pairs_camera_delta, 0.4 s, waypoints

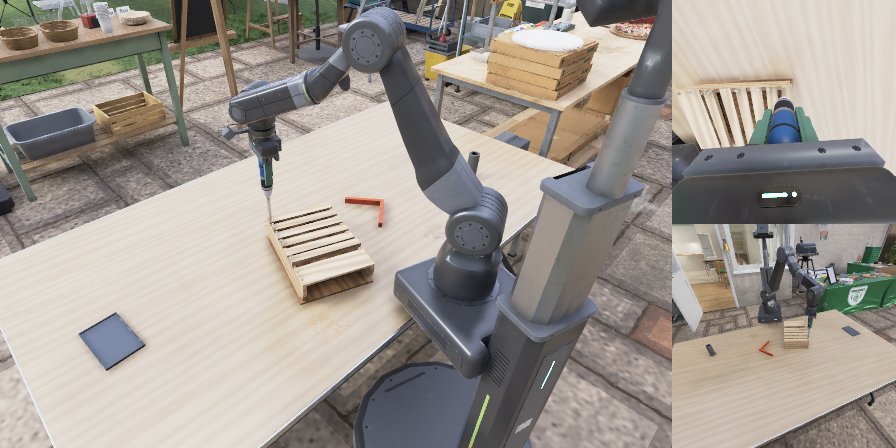R -192 -129 1244, -1 80 60, -44 -54 71, 32. Base. Camera 1645, 0 -79 -61

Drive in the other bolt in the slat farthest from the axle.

position x=-1 y=+2 z=+1 rotation rx=+0.1 ry=+0.0 rz=-0.1 grip=-32
